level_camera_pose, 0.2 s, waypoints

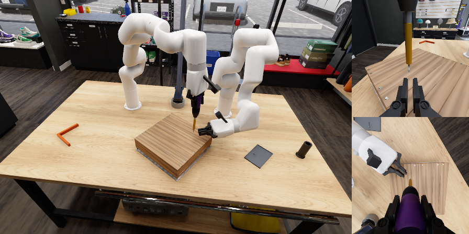R 107 457 686, 11 99 -9, -67 1 -74, 36. L 158 653 697, -98 16 -12, -12 0 99, 8. Camera 807, 2 63 78, 100 -3 0
R527614422511599491433501426036 L539663424402516488488500599008

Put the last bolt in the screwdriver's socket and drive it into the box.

R543623423508599490422500438000 L574673422434574516523500597009
